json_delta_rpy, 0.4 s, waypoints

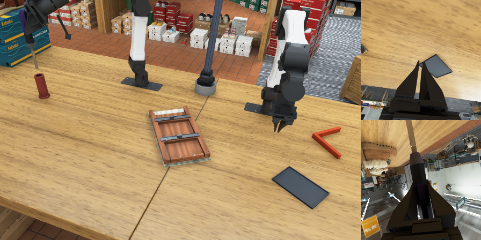R 341 -628 301, 59 -68 -42, 76 66 0, 27. L 340 339 115, 23 2 -97, -8 100 0, 8. Camera 1211 289 725, -77 -26 -59, -34 94 3

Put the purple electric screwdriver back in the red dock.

{"right": {"position": {"x": -13.8, "y": -19.4, "z": -50.6}, "grip": 0.22}, "left": {"rotation": {"roll": -0.1, "pitch": -0.2, "yaw": -0.1}}}
